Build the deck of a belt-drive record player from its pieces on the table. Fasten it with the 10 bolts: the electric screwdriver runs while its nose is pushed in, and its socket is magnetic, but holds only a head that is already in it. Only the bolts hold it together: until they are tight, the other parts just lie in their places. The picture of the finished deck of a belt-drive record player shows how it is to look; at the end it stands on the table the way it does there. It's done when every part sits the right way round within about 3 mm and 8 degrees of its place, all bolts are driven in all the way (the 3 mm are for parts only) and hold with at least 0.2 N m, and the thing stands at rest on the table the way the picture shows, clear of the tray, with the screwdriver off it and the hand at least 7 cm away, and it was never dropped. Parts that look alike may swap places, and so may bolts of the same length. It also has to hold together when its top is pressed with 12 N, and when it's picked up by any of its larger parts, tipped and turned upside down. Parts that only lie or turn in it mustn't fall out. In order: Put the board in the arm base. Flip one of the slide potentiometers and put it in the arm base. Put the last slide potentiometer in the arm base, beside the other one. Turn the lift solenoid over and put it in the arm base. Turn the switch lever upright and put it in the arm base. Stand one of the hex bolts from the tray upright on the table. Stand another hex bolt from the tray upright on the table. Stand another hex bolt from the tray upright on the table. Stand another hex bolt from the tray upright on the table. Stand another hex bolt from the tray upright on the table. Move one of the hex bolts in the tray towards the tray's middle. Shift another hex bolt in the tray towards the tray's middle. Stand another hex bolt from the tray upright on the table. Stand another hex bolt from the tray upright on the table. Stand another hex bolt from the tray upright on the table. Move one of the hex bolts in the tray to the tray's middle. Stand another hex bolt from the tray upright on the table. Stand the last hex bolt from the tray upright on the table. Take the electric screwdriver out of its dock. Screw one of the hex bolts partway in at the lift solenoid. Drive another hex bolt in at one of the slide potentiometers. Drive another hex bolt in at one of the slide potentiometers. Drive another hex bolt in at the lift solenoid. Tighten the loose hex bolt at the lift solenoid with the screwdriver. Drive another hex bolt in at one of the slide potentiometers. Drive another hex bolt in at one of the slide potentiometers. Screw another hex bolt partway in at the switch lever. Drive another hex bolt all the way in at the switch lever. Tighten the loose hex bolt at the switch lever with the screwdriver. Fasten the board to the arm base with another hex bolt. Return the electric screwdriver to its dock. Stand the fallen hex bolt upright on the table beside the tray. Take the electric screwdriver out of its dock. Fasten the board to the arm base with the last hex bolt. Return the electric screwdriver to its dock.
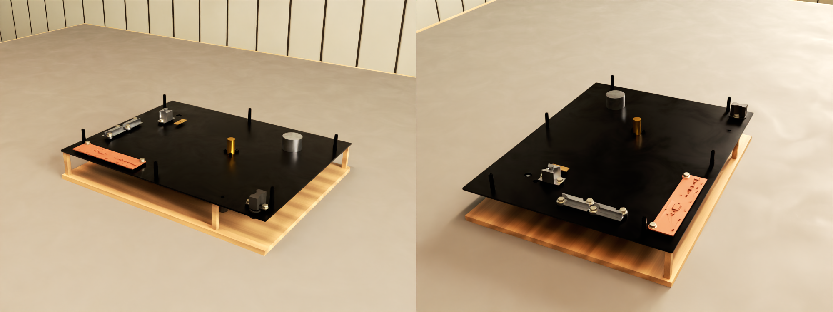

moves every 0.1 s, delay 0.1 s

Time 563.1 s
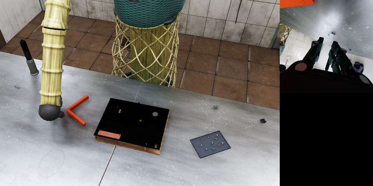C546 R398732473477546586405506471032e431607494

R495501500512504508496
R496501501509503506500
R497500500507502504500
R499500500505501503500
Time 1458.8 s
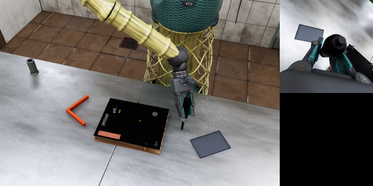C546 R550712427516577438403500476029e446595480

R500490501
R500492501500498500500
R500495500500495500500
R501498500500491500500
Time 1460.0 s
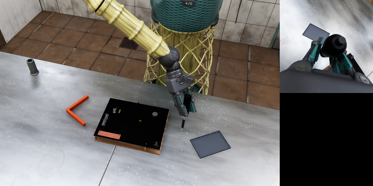C546 R551708427534576445415501448029e442587485

R500499501500499500500
hold
hold
hold
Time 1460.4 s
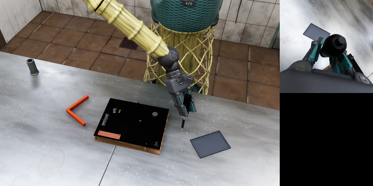C546 R551708427535576446415501447029e442587486

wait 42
R500502501
R500504502
R500506501
R500505501
R500504500
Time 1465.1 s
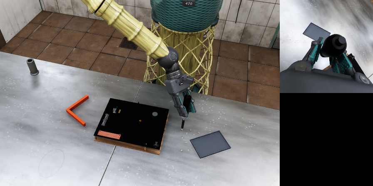C546 R551709428535576446415501447029e441589485

R500503500
hold
R501501501
hold
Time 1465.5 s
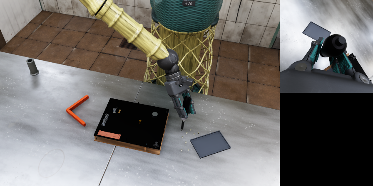C546 R551711428535576446415501447029e441590485

hold
R500499500
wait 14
R499500500
R499501500
hold
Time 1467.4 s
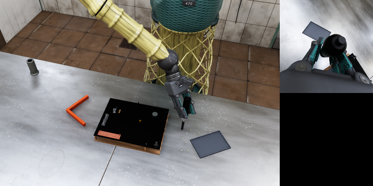C546 R551712428535576446415501447029e441591485

hold
hold
hold
hold
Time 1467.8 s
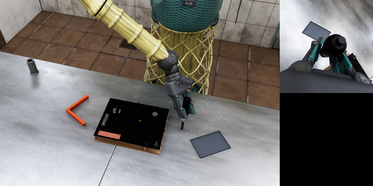C546 R551712428535576446415501447029e441591485

hold
hold
hold
hold
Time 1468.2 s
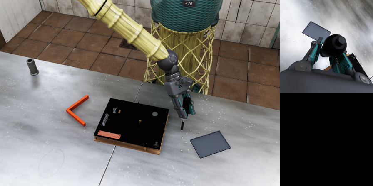C546 R551712428535576446415501447029e441591485

hold
hold
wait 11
R500498500
R500495501
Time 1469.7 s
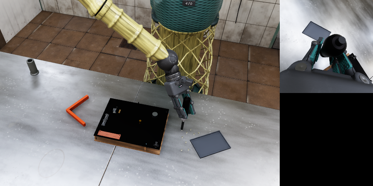C546 R551712428535576446415501447029e441591485

R501492501
R501490500e500494503
R501492500500502500500
R500496500500505500500
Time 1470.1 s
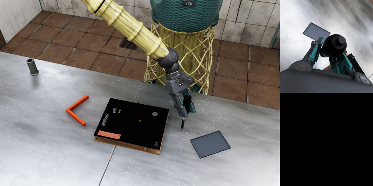C546 R551709428535576446415501447029e441589486

R500498500500509500500
R500498499500511500500
R501497499500512500500
R501497499500513500500
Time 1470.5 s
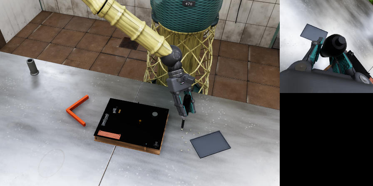C546 R551708427527576442409501459029e442590485

R500498500500511500500e506506494
R500498500500508501500
R500499500500506500500
R500499500500504500500
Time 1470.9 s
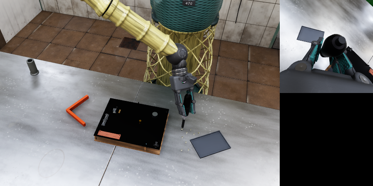C546 R550707427518577438404501473029e445591482

hold
hold
hold
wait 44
R500502501
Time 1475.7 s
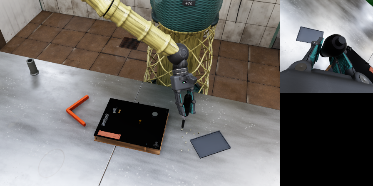C546 R550707427517577438403501475029e446591482

R500505502
R500506501
R500505501
R500503501
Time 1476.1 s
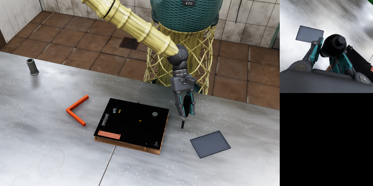C546 R550710427517577438403501475029e446593481

R500503501
hold
R500502500
hold
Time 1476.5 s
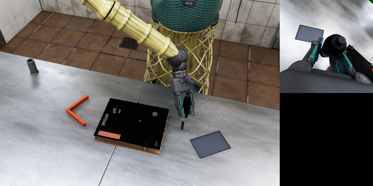C546 R550711427517577438403501475029e446594481

hold
hold
hold
hold
hold
hold
hold
hold
hold
hold
hold
hold
hold
hold
hold
hold
R501499501
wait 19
R500500501
R500501501
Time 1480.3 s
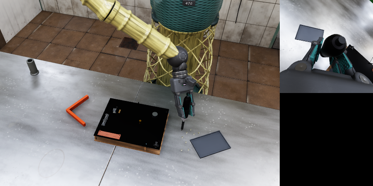C546 R550711427517577438403501475029e446594480

hold
hold
hold
hold
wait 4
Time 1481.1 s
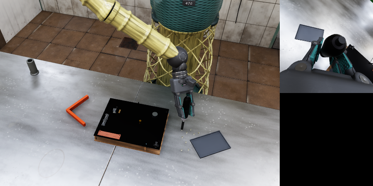C546 R550712427517577438403501475029e446595480

hold
hold
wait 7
R500500500
hold
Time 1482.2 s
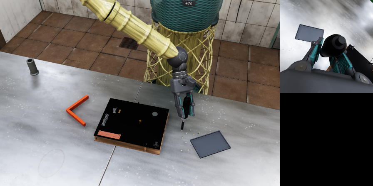C546 R550712427517577438403501475029e446595480

hold
hold
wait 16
Re499504500
R500500500499502500500
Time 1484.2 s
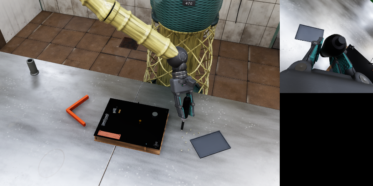C546 R550712427517577438403501475029e446595480

R500500500500504500500
R500500500500505500500
R500500500500507500500
R500500500500508500500
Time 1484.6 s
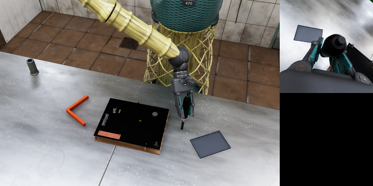C546 R550712427513577437402501481029e446596480

R500500500500509500500
R501500500500509500500
R500500500500509500500
R500500500500509500500e507507495
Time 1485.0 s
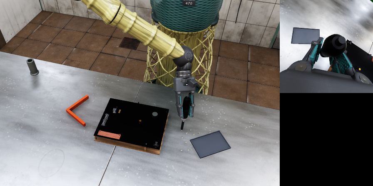C546 R550712427505577436400501494029e450597477

R500500500499510500500
R500500500499510500500
R501500500500509500500
R501500500500509500500
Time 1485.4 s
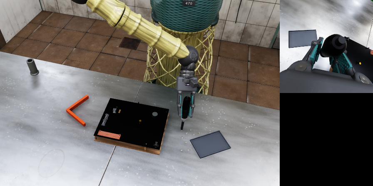C546 R549712427495576436400501508029e453599475

R500500501500509500500
R500500501500509500500
R500500500500508500500
R500500500500507500500
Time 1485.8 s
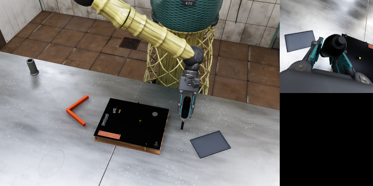C546 R549712428486576437402500521029e457600473

R500500500500506500500
R501500500500504500500e502506498
hold
R500500500
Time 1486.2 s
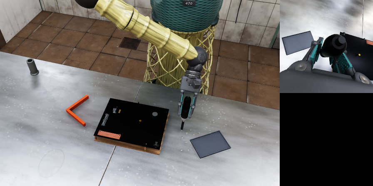C546 R549712428481576438404500529029e460601472

R500500500500500499500
hold
hold
hold
